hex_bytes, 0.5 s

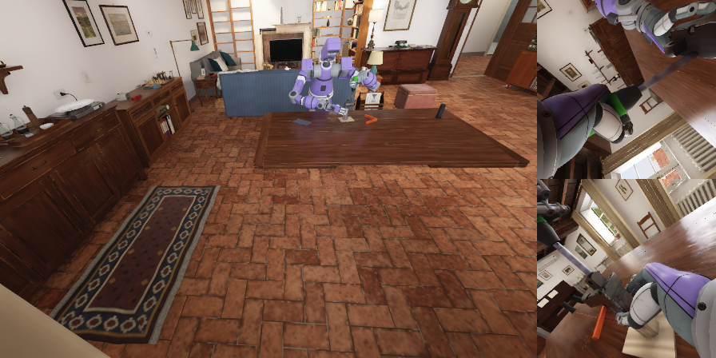R 650 718 1963, 96 26 13, 13 0 -99, 30, tips 15 24 124, 21 69 125, 5 69 125, -13 69 122. L 673 509 1889, -9 13 -99, 99 -10 -10, 0, tips 14 -40 123, 18 -47 124, 7 -40 76, -10 -39 73. Base. Camera 1571, -3 59 81, 100 5 0

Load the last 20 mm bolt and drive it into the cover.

800800800800800800D838008008008008008007F18038018008008008047FE801800800800FFF80D80780A800800800800800800800800800800800800
